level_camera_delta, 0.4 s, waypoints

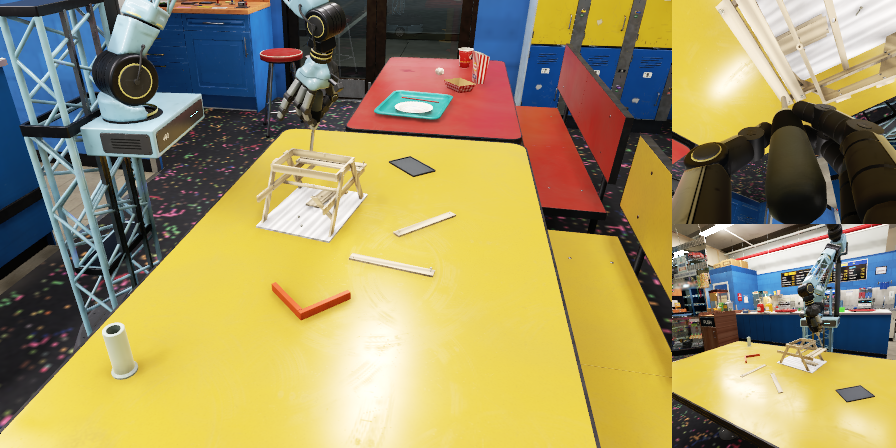R -70 468 1492, -15 95 27, -82 4 -58, 24, tips 0 -22 175, 30 18 177, 0 26 178, -30 95 177. Base. Camera 729, 0 49 87, 100 1 0

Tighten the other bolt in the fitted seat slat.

R536496490498442488485t500524489i500481492m500478492r500500500 B500500500
